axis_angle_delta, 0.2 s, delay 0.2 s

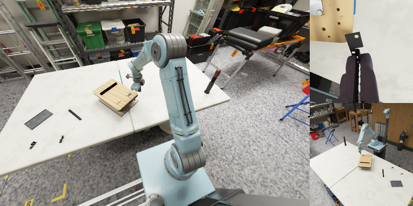R 579 77 131, -1 0 -100, 78 -62 -1, 4. Base. Camera 11 159 676, 59 -21 -78, -34 -94 0

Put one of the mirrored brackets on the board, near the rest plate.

position: 1.8 3.5 0.3; rotation: 0.00 0.01 -1.00 16.9; gripper: 0.0
